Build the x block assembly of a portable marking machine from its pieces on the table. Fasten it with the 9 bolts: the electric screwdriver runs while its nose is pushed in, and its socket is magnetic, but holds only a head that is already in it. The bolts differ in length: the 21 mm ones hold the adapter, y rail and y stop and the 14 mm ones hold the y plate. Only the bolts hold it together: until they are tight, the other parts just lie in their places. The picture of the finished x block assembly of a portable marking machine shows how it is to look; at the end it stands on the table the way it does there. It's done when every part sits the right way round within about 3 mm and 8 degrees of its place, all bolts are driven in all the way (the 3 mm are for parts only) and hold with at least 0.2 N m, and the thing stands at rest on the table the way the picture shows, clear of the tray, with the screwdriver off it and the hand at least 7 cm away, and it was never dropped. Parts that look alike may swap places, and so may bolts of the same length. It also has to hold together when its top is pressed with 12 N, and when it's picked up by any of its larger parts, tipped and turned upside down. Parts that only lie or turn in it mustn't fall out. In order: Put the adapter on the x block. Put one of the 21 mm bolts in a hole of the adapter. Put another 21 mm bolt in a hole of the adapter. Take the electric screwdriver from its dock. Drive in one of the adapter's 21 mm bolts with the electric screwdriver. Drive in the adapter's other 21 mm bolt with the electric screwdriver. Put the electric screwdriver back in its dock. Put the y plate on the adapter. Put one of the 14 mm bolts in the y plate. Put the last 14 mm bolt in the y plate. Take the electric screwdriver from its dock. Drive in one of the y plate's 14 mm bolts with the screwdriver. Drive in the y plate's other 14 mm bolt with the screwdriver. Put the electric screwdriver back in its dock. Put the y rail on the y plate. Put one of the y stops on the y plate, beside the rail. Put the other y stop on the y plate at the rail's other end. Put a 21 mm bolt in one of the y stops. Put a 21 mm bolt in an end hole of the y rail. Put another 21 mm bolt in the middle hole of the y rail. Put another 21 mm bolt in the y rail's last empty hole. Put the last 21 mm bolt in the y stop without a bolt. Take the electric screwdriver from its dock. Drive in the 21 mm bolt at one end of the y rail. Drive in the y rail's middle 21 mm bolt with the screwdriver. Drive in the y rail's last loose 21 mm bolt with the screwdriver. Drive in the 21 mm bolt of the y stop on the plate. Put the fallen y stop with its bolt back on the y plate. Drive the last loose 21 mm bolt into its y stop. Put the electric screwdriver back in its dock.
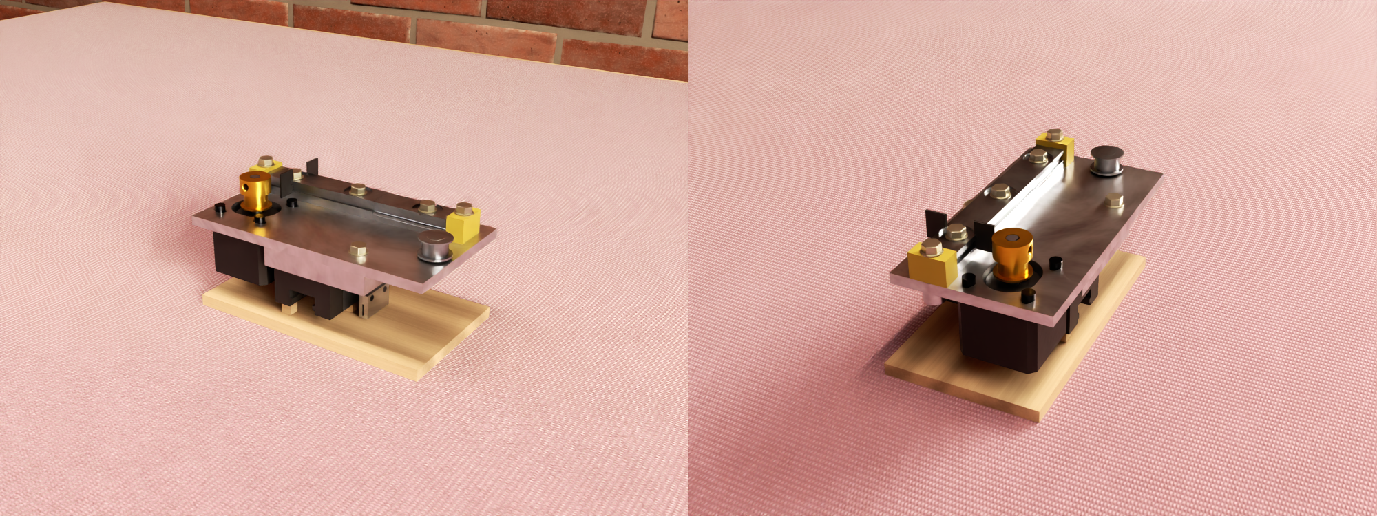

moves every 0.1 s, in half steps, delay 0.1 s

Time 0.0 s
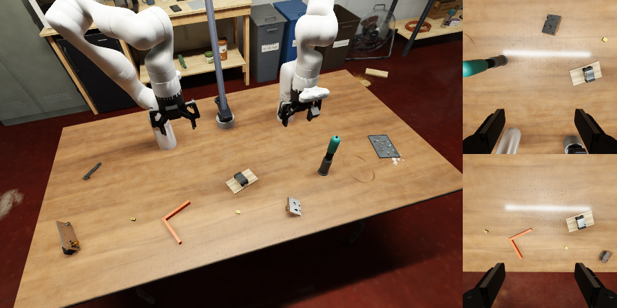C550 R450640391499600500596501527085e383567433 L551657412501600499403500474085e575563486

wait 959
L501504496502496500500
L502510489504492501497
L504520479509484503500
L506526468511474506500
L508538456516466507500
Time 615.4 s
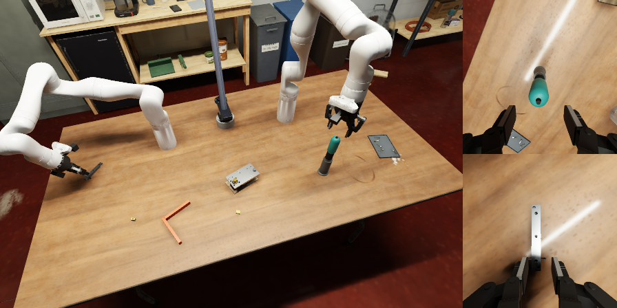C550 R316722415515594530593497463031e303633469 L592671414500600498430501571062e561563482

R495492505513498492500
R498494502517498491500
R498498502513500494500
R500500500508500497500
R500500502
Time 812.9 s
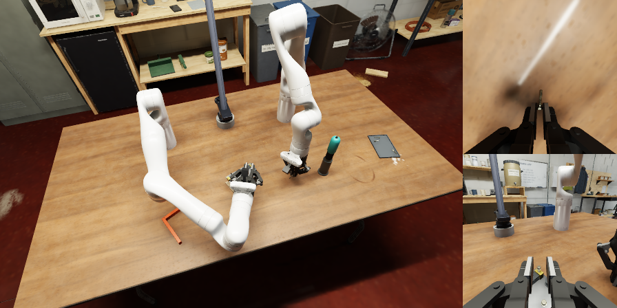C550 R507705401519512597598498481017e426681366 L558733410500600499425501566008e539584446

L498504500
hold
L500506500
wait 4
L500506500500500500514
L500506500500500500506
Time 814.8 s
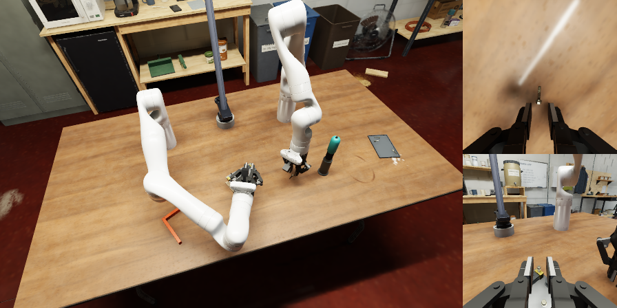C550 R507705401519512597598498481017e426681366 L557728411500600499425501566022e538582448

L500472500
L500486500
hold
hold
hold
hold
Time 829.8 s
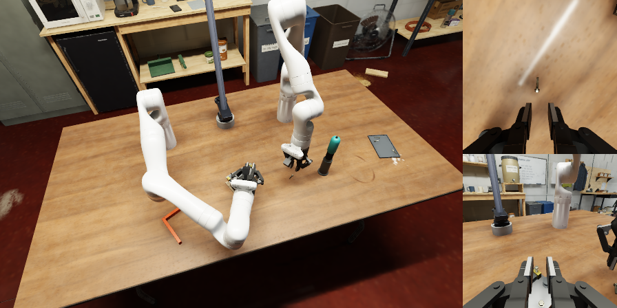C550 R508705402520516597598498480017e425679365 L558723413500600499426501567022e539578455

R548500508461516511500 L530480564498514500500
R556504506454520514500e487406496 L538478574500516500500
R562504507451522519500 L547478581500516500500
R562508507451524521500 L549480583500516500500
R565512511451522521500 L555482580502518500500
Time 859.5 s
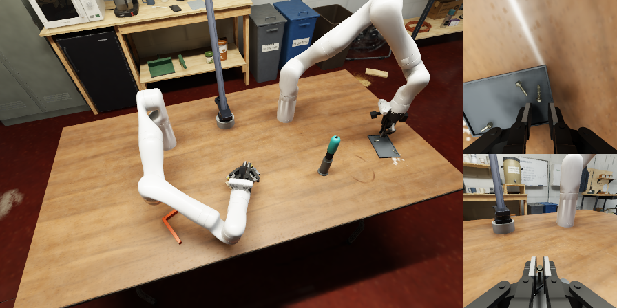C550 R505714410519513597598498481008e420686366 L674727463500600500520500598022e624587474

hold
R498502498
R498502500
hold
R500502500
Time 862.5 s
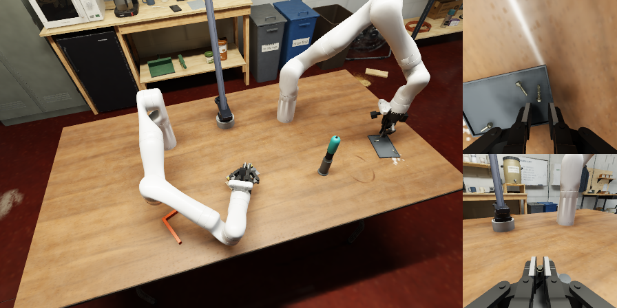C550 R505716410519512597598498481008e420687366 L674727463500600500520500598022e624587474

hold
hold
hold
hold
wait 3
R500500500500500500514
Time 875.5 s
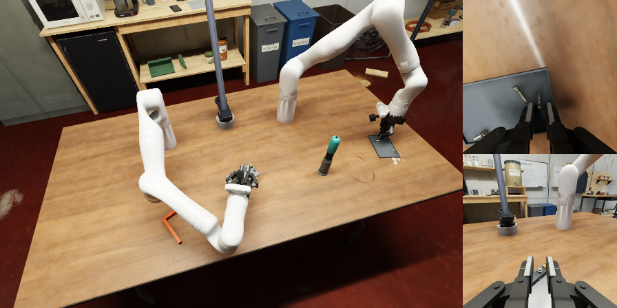C550 R502706399519513597598498481017e423681365 L674731463500600500519500598015e626589473

hold
L500504500500498500494
hold
hold
hold
hold
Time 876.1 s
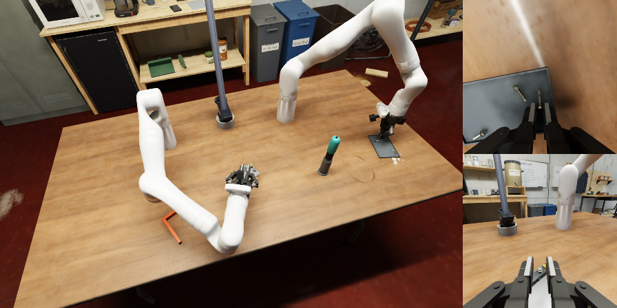C550 R502706399519512597598498481017e423681365 L674731463500600500518500598009e626589473

hold
hold
hold
L498504500
hold
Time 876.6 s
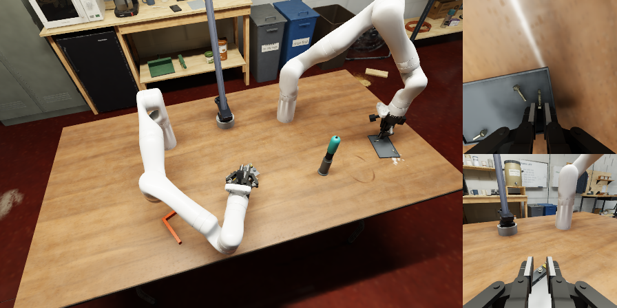C550 R502706399519512597598498481017e423681365 L674731462500600500518500598009e626589473

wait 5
L498502500
L500498500
L500494500
L504486497
L505484493
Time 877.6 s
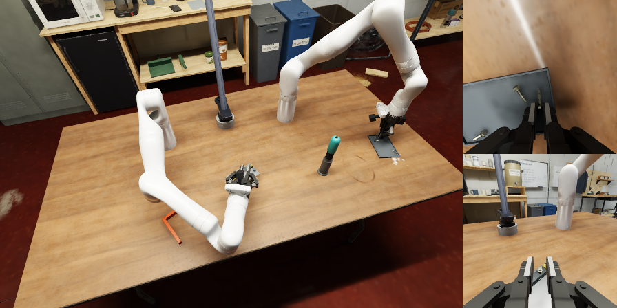C550 R502706399519512597598498481017e423681365 L674731463499600500518500598009e626589473

L504490489
L503500491
L503508495
L504514499
L502514500
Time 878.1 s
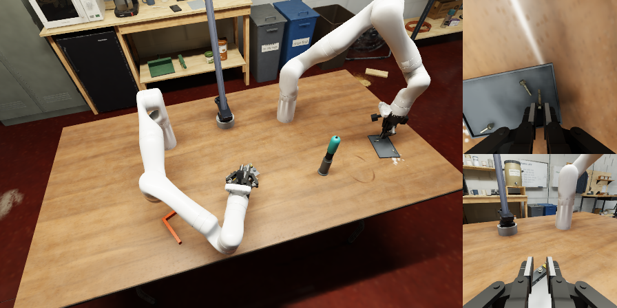C550 R503706399519512597598498481017e423681365 L675730461500600500518500598009e626589472

L498510500500500500505
hold
hold
hold
hold
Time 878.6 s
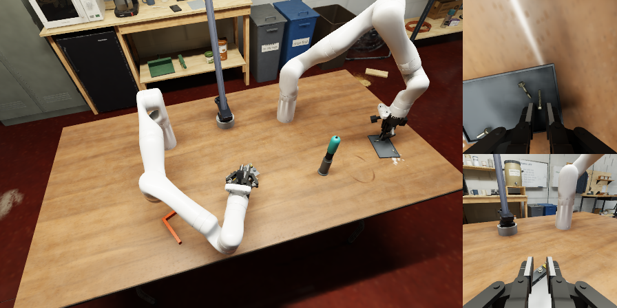C550 R502706399519513597598498481017e423681365 L675732461500600500518500598014e627590472

L500500500
L500502500
L502504500
hold
L502504502
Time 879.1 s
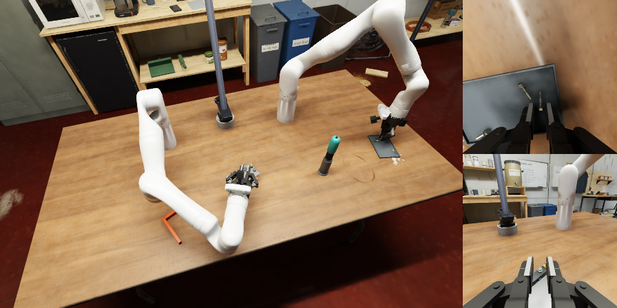C550 R502706399519512597598498481017e423681365 L675732461499600500518500598014e627590471

L500506502
hold
L500506502500500500493
L500506502500500500493
L500506502500500500493
hold
L498506500
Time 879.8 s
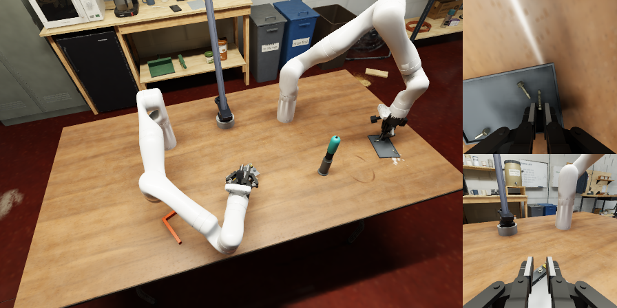C550 R502706399519512597598498481017e423681365 L676732461500600499518501598009e627590472

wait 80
L498504500
L498500500
L498494500
L498482500
L498468500
L491460504
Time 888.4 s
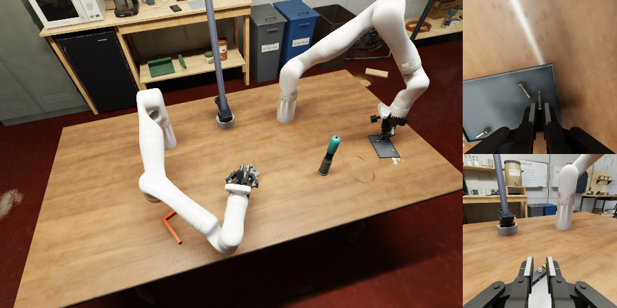C550 R502706399519512597598498481017e423681365 L675731461499600499518501598008e626589472

L479460510500498502500
L464460517500494502500
L449466521502490500500
L431472525500488500500
L417478527500486500500
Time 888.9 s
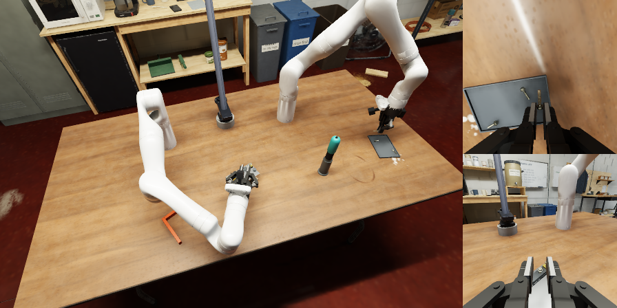C550 R502706399519512597598498481017e423681365 L668721464499600500514500599008e617581475

L410482528500486500500
L408482521500486500500
L408484519502484502500
L409484512502482502500
L405488505500482502500
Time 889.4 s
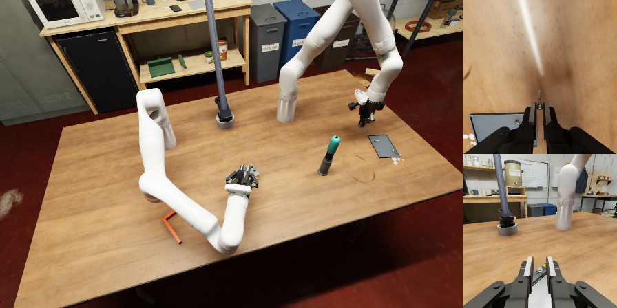C550 R502706399519512597598498481017e423681365 L645715470499600499500501600008e601571481

L406488499500482500500
L404488495500482500500
L406490495502482500500
L410494488502484502500
L417496480500484502500
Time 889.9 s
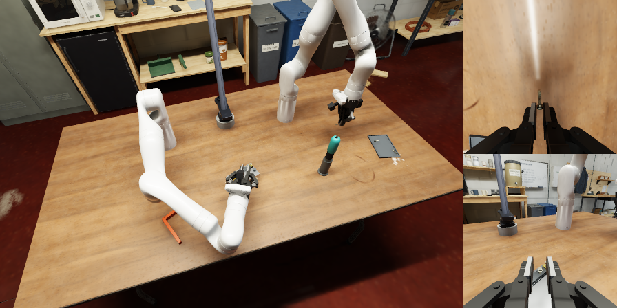C550 R502706399519512597598498481017e423681365 L620712469500600499483501599008e583564485

L424498475500484500500
L428500472500484500500
L431500468500484500500
L431504466500484502500
L432506459500484502500
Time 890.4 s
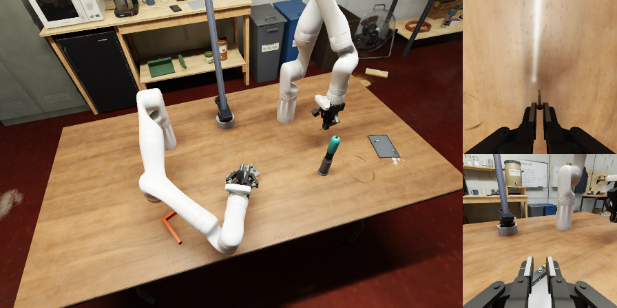C550 R502706399519512597598498481017e423681365 L600712462500600500469500595008e572562487

L431508454500482502500
L432510447498482500500
L431510441498484500500
L431510433498484502500
L434514427500484502500
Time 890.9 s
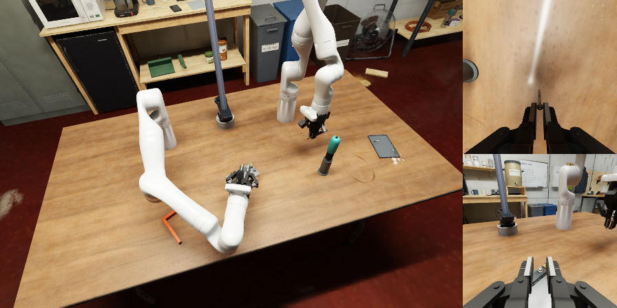C550 R503706399519513597598498481017e423681365 L582714449500600499454501589008e563564480

L441516423500484502500
L445516422498484500500
L445516422498484500500
L451518421500484502500e470528446
L459520420500486502500
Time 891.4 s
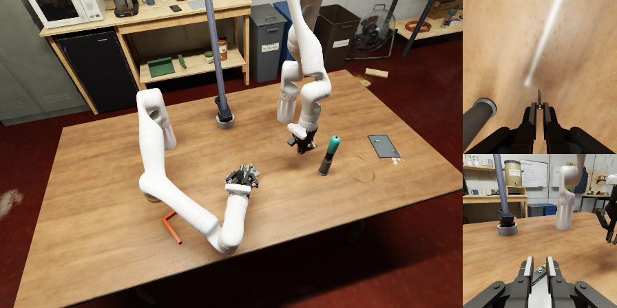C550 R502706399519513597598498481017e423681365 L566718429500600499441501581008e552569466

L469524428498488502500
L475526441498490500500
L484528458
L487530474498496500500
L494532487
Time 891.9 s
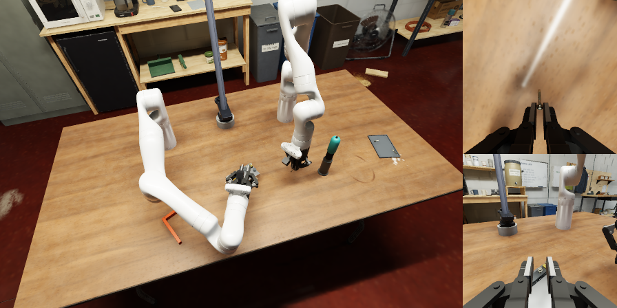C550 R503706399519513597598498481017e423681365 L558725412500600499433501575008e545578452

L497528494
L502524500
L501520504
L500516502
L500508500
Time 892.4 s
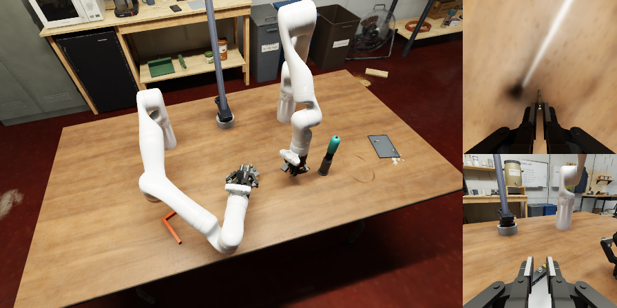C550 R502706399519513597598498481017e423681365 L557732411500600499432501574008e545582446

L502506502
hold
hold
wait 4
L502504502500500500506
hold
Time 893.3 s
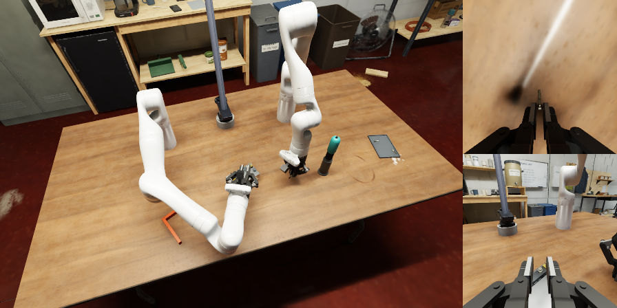C550 R503706399519512597598498481017e423681365 L557733410500600498433501574008e546583446

hold
hold
hold
hold
L500504502502500500508
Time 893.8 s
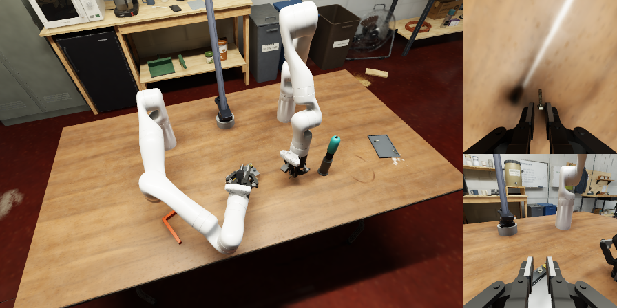C550 R502706399519512597598498481017e423681365 L557733410499600498432501574014e546583446

L500496502
L500484502500500500500
L502468500
L502456500
L502460498
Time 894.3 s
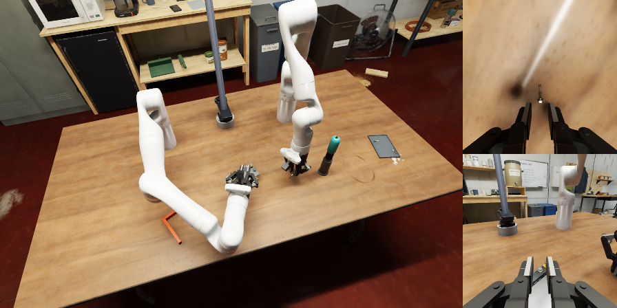C550 R502706399519512597598498481017e423681365 L558729411499600499432501574022e546581448

L500472498
L500488500
L500494500
hold
hold
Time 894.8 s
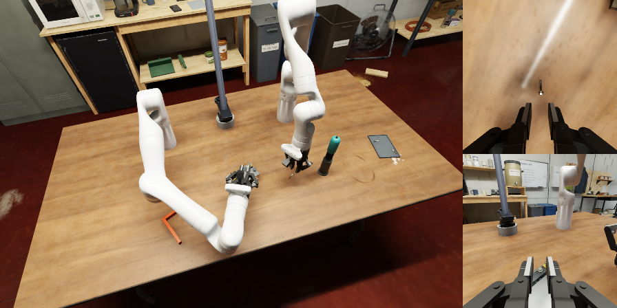C550 R503706399519512597598498481017e423681365 L558723410499600499432501574022e545577453

hold
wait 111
R504500501496502501500e496500499 L501498504500504500500
R511498502492504501505 L504496511500508500500
R521496504485506505500 L509492527500516500500
R533498504477510506500 L516488542500526500500
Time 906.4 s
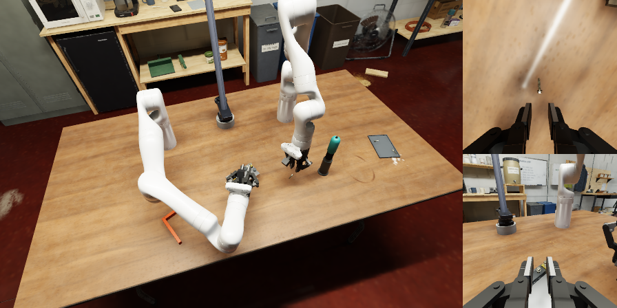C550 R504706400520515597598498480017e422680365 L558723412499600499435501576022e546577454

R548498508465514510500 L522484557500538500500
R558502508458518514500 L531482570500548500500
R567502510454520514500 L536482577500552500500e555466555
R565510511452522517500 L535480573500554500500
R565510511455522518500 L536480567500552500500
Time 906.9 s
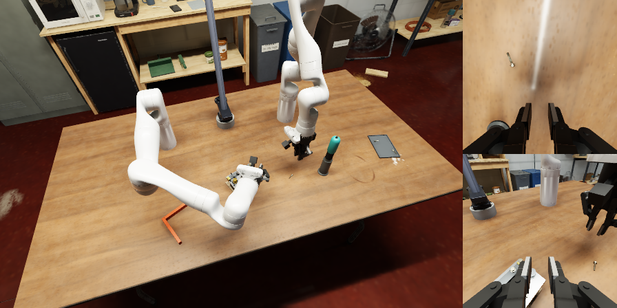C550 R516706402528546584595500468022e420661363 L564719427499600499466500594022e556570465

R563510509457520520500 L539482560500550500500
R560512507459518520500e552406529 L542484555500548500500e548482550
R560512507459518520500 L542484551500548500500e554484551
R563516509459520522500 L543486549502550498500e554488551
R561518513461520523500 L543488547502550498500
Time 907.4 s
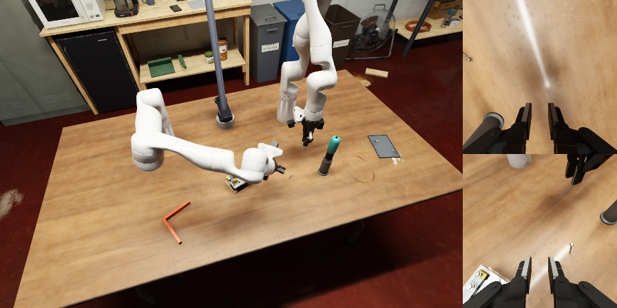C550 R533709405529578555588501453022e432635370 L574714443498600499512501599022e568564479

R557520514464518525500 L542492543500550500500e541494546
R555522510464518525500 L542494543500548500500e542496543
R553524511466518524500 L544494539500548500500e538496542
R550528507468516524500 L541494535502546500500e533498539
R544530506471514521500 L542496531500544500500e533500535
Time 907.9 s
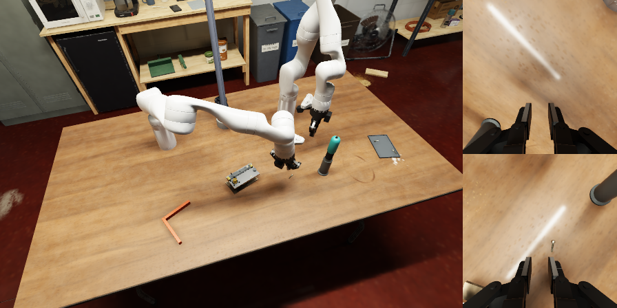C550 R547715408516596523579502439022e458620389 L585712455499600500555501584022e579562492

R538532507477512518500 L546498530500544500500e535502534
R532534506480510516500 L548498530500546500500e539504536
R521534504486506513500 L551498525500548500500e545508537
R515530503491504508500 L553500521500550500500e554510539
R506526499495502505500 L554502519502548500500
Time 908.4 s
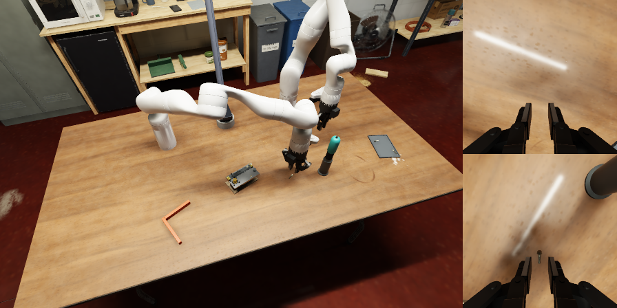C550 R557723410501600503572501431022e479624406 L597711463499600500585501553022e588563502

R502516502 L556502516502546500500e548514530
R500510502498500500500 L557502512500546500500
L557504510500548500500
L560504507500548498500
L562504505500550498500
